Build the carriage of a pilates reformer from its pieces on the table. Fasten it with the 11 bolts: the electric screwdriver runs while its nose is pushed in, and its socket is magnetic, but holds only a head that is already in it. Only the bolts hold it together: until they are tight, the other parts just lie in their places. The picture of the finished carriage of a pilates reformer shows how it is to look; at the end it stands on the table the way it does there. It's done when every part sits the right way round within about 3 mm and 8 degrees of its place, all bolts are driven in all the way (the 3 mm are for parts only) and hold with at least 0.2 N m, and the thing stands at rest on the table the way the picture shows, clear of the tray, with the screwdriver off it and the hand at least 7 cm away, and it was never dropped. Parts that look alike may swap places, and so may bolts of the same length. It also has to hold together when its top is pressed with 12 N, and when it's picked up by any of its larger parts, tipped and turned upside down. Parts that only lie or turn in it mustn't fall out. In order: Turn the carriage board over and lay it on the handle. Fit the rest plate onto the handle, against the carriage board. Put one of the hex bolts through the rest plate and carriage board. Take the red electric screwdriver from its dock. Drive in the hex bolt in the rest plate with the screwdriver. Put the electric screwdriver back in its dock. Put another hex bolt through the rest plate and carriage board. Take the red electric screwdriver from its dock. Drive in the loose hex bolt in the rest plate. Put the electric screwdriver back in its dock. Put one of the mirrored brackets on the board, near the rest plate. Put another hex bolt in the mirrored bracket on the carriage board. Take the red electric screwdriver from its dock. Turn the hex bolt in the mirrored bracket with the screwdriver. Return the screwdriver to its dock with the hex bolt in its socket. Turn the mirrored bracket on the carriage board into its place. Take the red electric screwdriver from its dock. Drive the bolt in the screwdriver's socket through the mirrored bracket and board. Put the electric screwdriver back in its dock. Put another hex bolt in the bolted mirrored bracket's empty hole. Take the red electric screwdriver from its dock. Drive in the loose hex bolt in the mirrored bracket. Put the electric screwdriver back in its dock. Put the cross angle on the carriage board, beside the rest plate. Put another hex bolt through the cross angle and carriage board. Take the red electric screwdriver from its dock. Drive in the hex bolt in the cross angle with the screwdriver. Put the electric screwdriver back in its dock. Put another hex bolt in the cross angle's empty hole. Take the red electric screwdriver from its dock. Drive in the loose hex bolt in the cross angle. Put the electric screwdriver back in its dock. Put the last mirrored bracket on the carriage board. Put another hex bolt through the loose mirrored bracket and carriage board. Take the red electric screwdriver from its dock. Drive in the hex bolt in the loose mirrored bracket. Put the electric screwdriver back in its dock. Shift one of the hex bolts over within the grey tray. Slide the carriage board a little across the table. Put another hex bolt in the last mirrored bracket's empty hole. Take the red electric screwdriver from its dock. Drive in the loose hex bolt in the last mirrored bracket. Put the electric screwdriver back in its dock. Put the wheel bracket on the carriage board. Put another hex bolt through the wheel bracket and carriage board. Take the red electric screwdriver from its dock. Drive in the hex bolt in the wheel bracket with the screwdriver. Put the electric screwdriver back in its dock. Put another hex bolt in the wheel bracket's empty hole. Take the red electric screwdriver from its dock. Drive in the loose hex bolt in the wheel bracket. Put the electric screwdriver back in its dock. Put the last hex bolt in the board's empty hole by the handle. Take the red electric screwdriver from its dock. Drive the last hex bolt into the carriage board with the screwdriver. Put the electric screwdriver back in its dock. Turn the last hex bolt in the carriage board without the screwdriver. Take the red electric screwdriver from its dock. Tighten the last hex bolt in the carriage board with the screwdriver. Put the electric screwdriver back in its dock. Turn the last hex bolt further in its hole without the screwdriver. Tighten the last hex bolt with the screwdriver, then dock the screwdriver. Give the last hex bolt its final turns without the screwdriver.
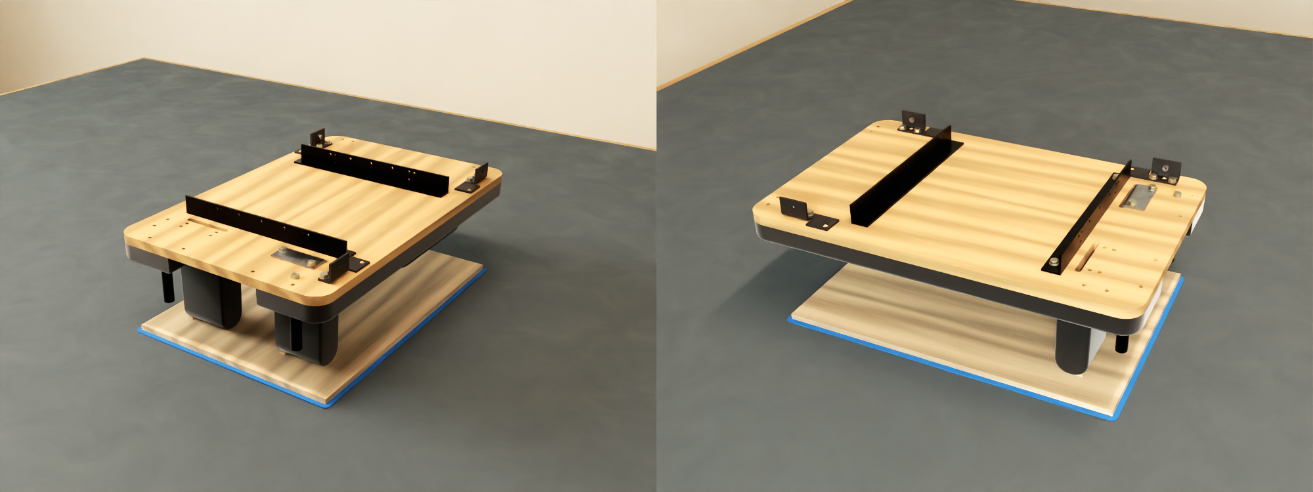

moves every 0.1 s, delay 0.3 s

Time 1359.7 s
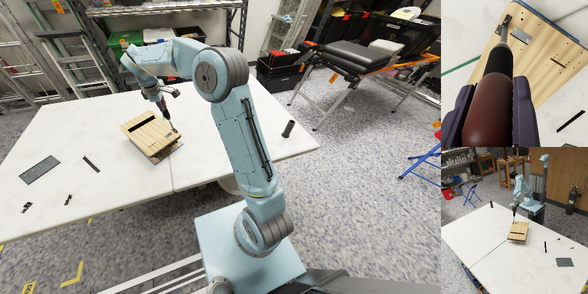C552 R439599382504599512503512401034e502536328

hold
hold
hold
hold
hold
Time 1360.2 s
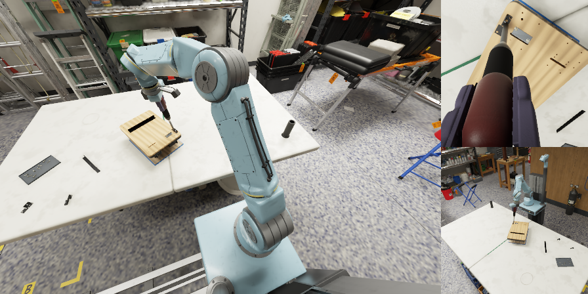C552 R439599382504599512503512401034e502536328

hold
hold
hold
hold
hold
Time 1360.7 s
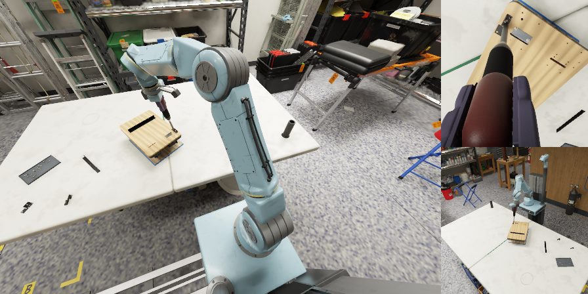C552 R439599382504599512503512401034e502536328

hold
hold
hold
hold
hold
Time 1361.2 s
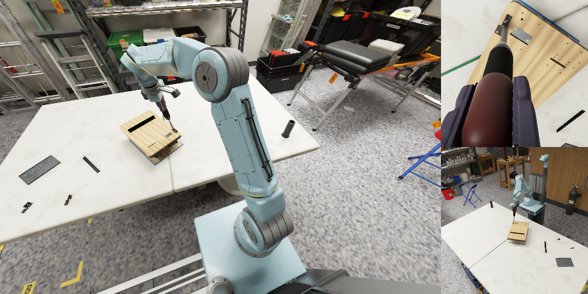C552 R439599382504599512503512401034e502536328

hold
hold
hold
hold
hold
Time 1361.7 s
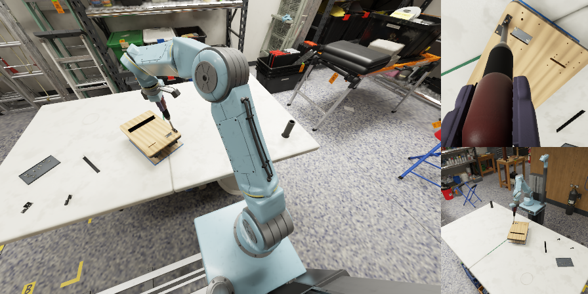C552 R439599382504599512503512401034e502536328

hold
hold
hold
hold
hold
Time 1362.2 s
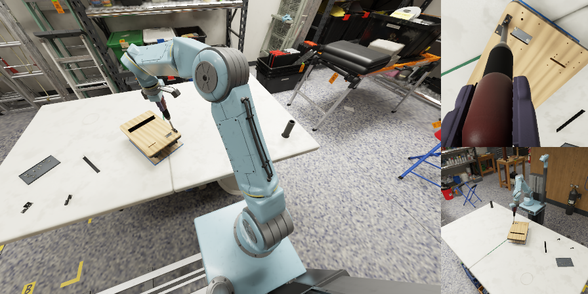C552 R439599382504599512503512401034e502536328

hold
hold
hold
hold
hold
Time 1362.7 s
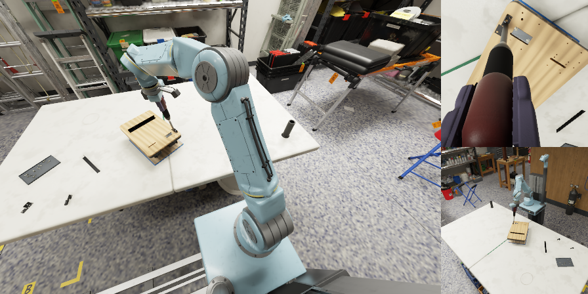C552 R439599382504599512503512401034e502536328

hold
hold
hold
hold
hold
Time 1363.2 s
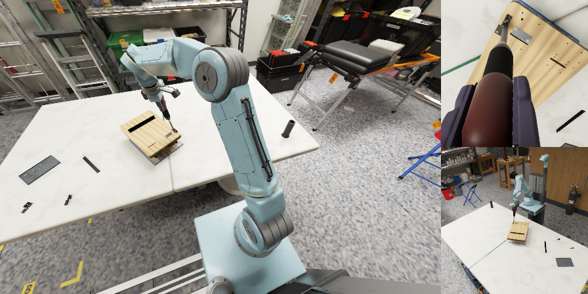C552 R439599382504599512503512401034e502536328

hold
hold
hold
hold
hold
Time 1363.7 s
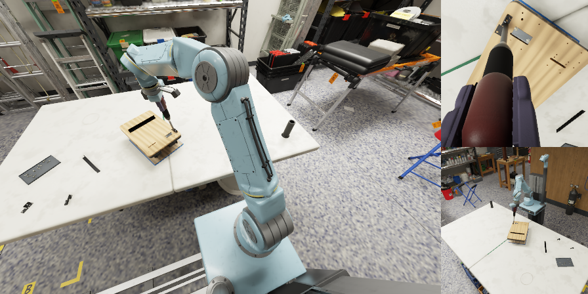C552 R439599382504599512503512401034e502536328

hold
hold
hold
hold
hold
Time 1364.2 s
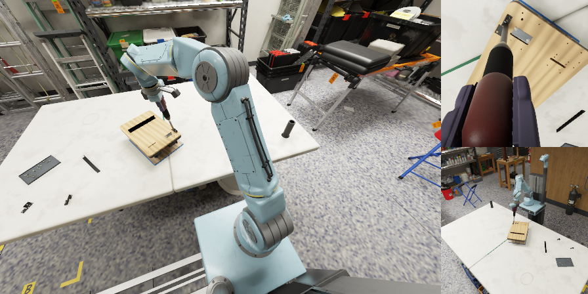C552 R439599382504599512503512401034e502536328

hold
hold
hold
hold
hold
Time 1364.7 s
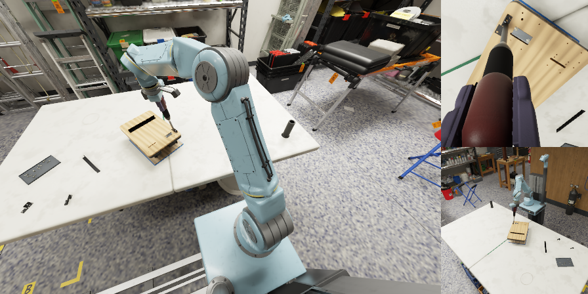C552 R439599382504599512503512401034e502536328

hold
hold
R500500500500499500500
R500500500500497500500
R501500500500495500500
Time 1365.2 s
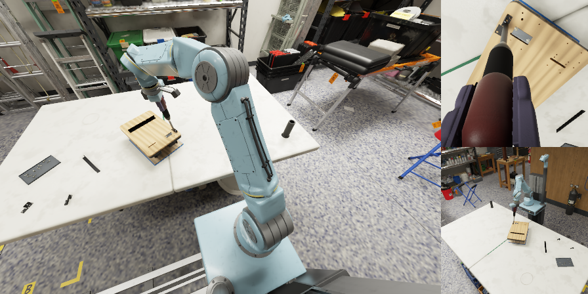C552 R439599382504599512503512401034e502536328

R501500500500495501500
R501500499500494501500
R501500499500494500500
R501500500500494501500
R502500500500494501500
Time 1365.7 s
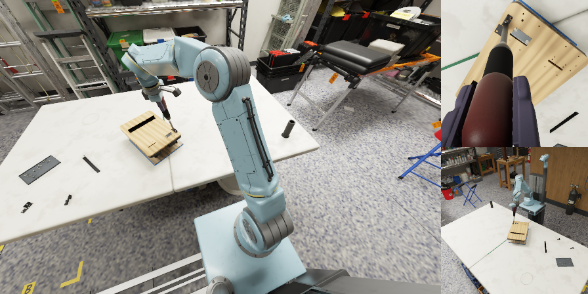C552 R440599382503599512510511401034e503536328

R502500500500494501500
R501500501500494501500
R501500500500494500500
R501500500500495500500
R502500501500495501500
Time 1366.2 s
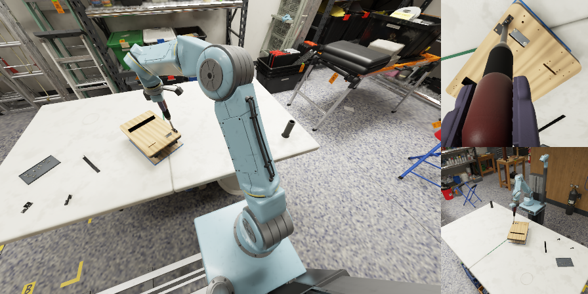C552 R441599382502599512521511403034e504535328

R501500501500496501500
hold
hold
hold
R500501500
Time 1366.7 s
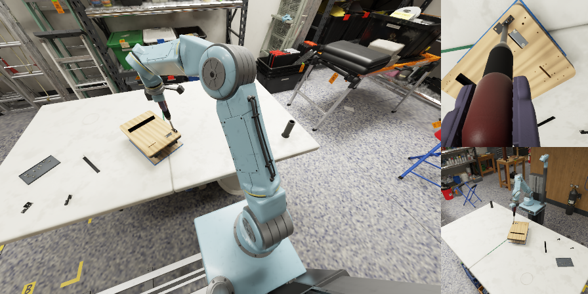C552 R442599382501599512529511405034e506535329

hold
hold
hold
hold
hold
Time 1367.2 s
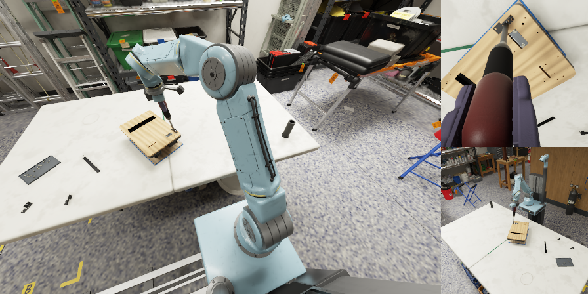C552 R442599382501599512529511405034e506535329

hold
hold
hold
hold
hold
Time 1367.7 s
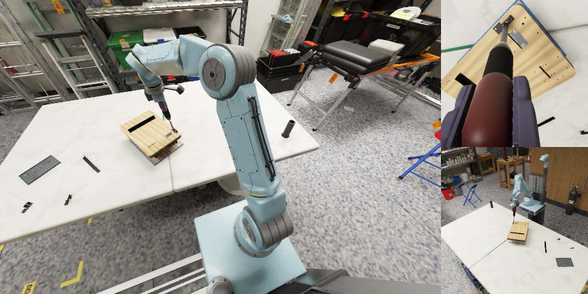C552 R442599382501599512529511405034e506535329

hold
hold
hold
hold
hold
